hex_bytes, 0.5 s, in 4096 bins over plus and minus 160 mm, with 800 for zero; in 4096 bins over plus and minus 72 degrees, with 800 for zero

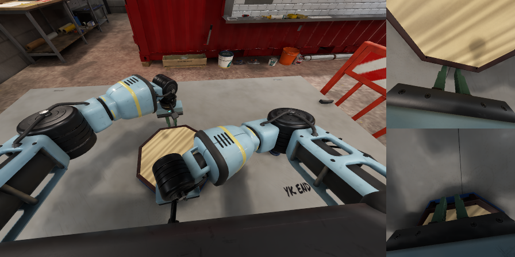R -40 475 90, 0 100 0, -98 0 -19, 20. L -102 476 416, 0 100 0, -98 0 -19, 20. Base. Head -5 51. Camera 520, 0 78 63, 100 0 0

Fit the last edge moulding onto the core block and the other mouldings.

82868C4967FB7FC6ACD108CCACD6CC8017FA62CD20800800800800800
